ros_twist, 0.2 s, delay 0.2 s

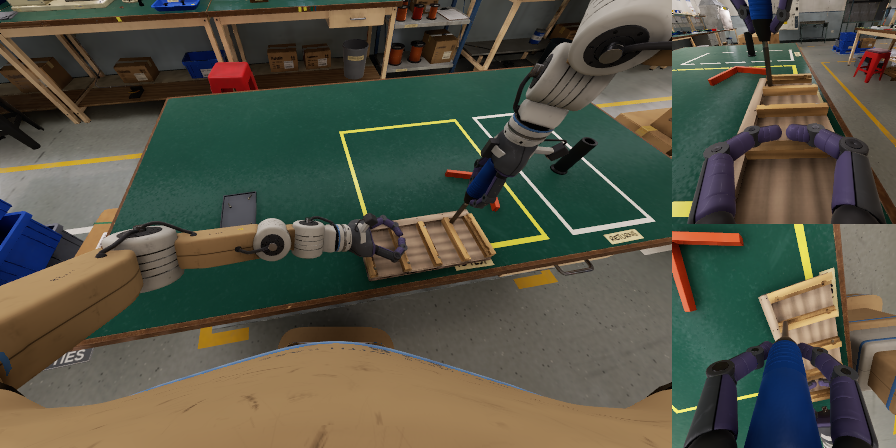R 422 -305 144, 1 1 -100, -98 17 -1, 24, tips 0 -19 146, 0 21 146. L 364 -164 51, 17 -94 -28, -98 -18 0, 4, tips 0 10 130, 0 -10 130. Base. Head 0 57. Camera 97 -1 524, 54 0 -84, 0 -100 0

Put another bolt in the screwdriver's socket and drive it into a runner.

right_twist: {linear: {x: 0.000, y: 0.000, z: 0.000}, angular: {x: 0.00, y: 0.00, z: 0.00}}
right_gripper: {position: 0.009}
right_thumb: {thumb_x: 0.000, thumb_y: 0.000, thumb_z: 0.000}
right_index: {index_x: 0.000, index_y: 0.000, index_z: 0.000}
left_twist: {linear: {x: 0.000, y: 0.000, z: 0.000}, angular: {x: 0.00, y: 0.00, z: 0.00}}
left_gripper: {position: 0.004}
left_thumb: {thumb_x: 0.000, thumb_y: 0.000, thumb_z: 0.000}
left_index: {index_x: 0.000, index_y: 0.000, index_z: 0.000}
cmd_vel: {linear: {x: 0.000, y: 0.000}, angular: {z: 0.00}}
head: {pan: 0.00, tilt: 0.00}
